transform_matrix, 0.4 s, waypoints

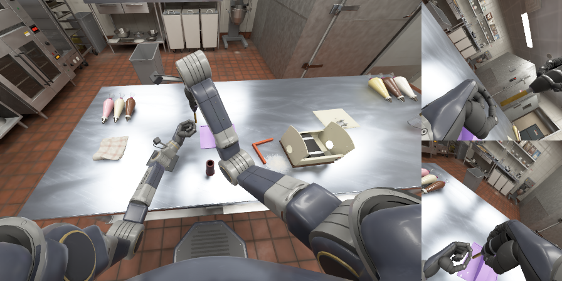R 571 34 306, 7 4 -100, 100 0 7, 26, tips 15 28 123, 24 68 125, 7 71 124, -10 43 56, -21 42 51. L 583 27 162, 20 -96 21, -98 -20 0, 0, tips 18 -39 106, 19 -51 108, 7 -45 64, -11 -42 58, -22 -41 52. Base. Camera 108 -5 673, 59 -4 -80, -7 -100 0
right matrix: -0.007 0.997 0.074 0.571 0.999 0.004 0.039 0.034 0.038 0.074 -0.997 0.306; gripper: 0.026; thumb: 0.015 0.028 0.123; index: 0.024 0.068 0.125; middle: 0.007 0.071 0.124; ring: -0.010 0.043 0.056; little: -0.021 0.042 0.051
left matrix: -0.043 -0.980 0.196 0.583 0.210 -0.200 -0.957 0.027 0.977 0.000 0.215 0.162; gripper: 0.000; thumb: 0.018 -0.039 0.106; index: 0.019 -0.051 0.108; middle: 0.007 -0.045 0.064; ring: -0.011 -0.042 0.058; little: -0.022 -0.041 0.052
base: 0.000 0.000 0.000

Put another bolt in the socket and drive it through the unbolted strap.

right matrix: -0.007 0.997 0.075 0.570 0.999 0.004 0.038 0.034 0.038 0.075 -0.996 0.307; gripper: 0.012; thumb: 0.018 0.058 0.112; index: 0.021 0.055 0.121; middle: 0.006 0.053 0.117; ring: -0.011 0.043 0.056; little: -0.021 0.041 0.051
left matrix: -0.043 -0.980 0.196 0.583 0.210 -0.200 -0.957 0.028 0.977 0.000 0.214 0.163; thumb: 0.018 -0.043 0.104; index: 0.020 -0.048 0.106; ring: -0.011 -0.042 0.057; little: -0.021 -0.040 0.053
